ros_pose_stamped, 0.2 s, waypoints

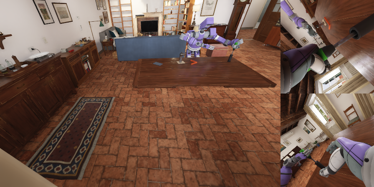R 551 49 996, -20 95 -26, 98 20 0, 70, tips 15 4 124, 21 89 125, 4 90 125, -13 90 121. L 656 356 994, 98 -16 -13, 18 98 9, 0, tips 14 -39 123, 18 -47 124, 7 -40 76, -10 -39 73. Base. Camera 2595 -940 1571, -80 -9 -59, -7 100 -5
right_pose: {position: {x: 0.5507, y: 0.0493, z: 0.9960}, orientation: {x: -0.500, y: -0.616, z: -0.384, w: 0.472}}
right_gripper: {position: 0.0701}
right_thumb: {thumb_x: 0.0148, thumb_y: 0.0044, thumb_z: 0.1242}
right_index: {index_x: 0.0213, index_y: 0.0894, index_z: 0.1251}
right_middle: {middle_x: 0.0038, middle_y: 0.0897, middle_z: 0.1249}
right_ring: {ring_x: -0.0126, ring_y: 0.0901, ring_z: 0.1214}
left_pose: {position: {x: 0.6560, y: 0.3564, z: 0.9936}, orientation: {x: 0.098, y: 0.746, z: -0.023, w: 0.658}}
left_gripper: {position: 0.0000}
left_thumb: {thumb_x: 0.0138, thumb_y: -0.0392, thumb_z: 0.1229}
left_index: {index_x: 0.0175, index_y: -0.0469, index_z: 0.1242}
left_middle: {middle_x: 0.0067, middle_y: -0.0401, middle_z: 0.0755}
left_ring: {ring_x: -0.0097, ring_y: -0.0391, ring_z: 0.0727}
base: {forward: 0.0000, left: 0.0000, turn_left: 0.000}

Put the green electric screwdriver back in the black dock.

right_pose: {position: {x: 0.5505, y: 0.0491, z: 0.9962}, orientation: {x: -0.500, y: -0.616, z: -0.384, w: 0.472}}
right_gripper: {position: 0.0704}
right_thumb: {thumb_x: 0.0148, thumb_y: 0.0043, thumb_z: 0.1242}
right_index: {index_x: 0.0213, index_y: 0.0895, index_z: 0.1250}
right_middle: {middle_x: 0.0038, middle_y: 0.0899, middle_z: 0.1249}
right_ring: {ring_x: -0.0125, ring_y: 0.0904, ring_z: 0.1214}
left_pose: {position: {x: 0.6569, y: 0.3561, z: 0.9635}, orientation: {x: 0.098, y: 0.748, z: -0.022, w: 0.655}}
left_thumb: {thumb_x: 0.0228, thumb_y: -0.0646, thumb_z: 0.1117}
left_index: {index_x: 0.0225, index_y: -0.0228, index_z: 0.1111}
left_middle: {middle_x: 0.0069, middle_y: -0.0409, middle_z: 0.0709}
left_ring: {ring_x: -0.0097, ring_y: -0.0405, ring_z: 0.0660}
base: {forward: -0.0002, left: 0.0001, turn_left: 0.000}
